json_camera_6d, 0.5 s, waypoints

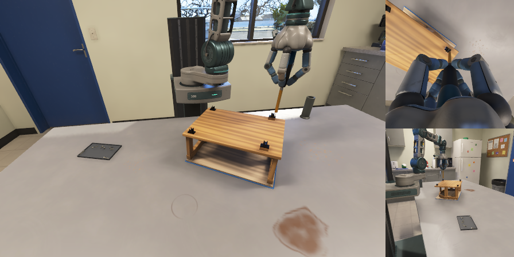R 304 -162 583, 4 87 50, 81 27 -53, 19, tips 0 -19 155, 19 0 155, 0 19 155, -19 0 155. Base. Camera 448, -4 -86 -51
{"arm": {"position": [0.304, -0.162, 0.583], "rotation": [0.592, -0.422, 0.687, 0.805, 0.271, -0.528], "gripper": 0.019, "thumb": [0.000, -0.019, 0.155], "index": [0.019, 0.000, 0.155], "middle": [0.000, 0.019, 0.155], "ring": [-0.019, 0.000, 0.155]}, "base": [0.000, 0.000, 0.000]}

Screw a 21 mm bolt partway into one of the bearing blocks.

{"arm": {"position": [0.304, -0.159, 0.585], "rotation": [0.597, -0.420, 0.683, 0.801, 0.274, -0.532], "gripper": 0.004, "thumb": [0.000, 0.002, 0.142], "index": [-0.013, 0.000, 0.133], "middle": [0.000, -0.014, 0.132], "ring": [0.014, 0.000, 0.132]}, "base": [0.000, 0.000, 0.000]}
